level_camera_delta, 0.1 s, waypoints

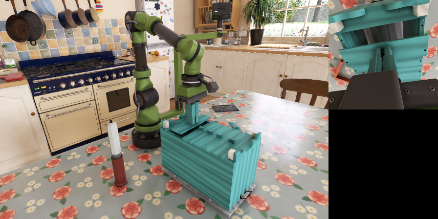R 80 290 596, 1 100 0, 73 0 68, 7. Camera 500, -2 39 92, 100 5 0

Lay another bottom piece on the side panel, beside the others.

R501510499500500500493
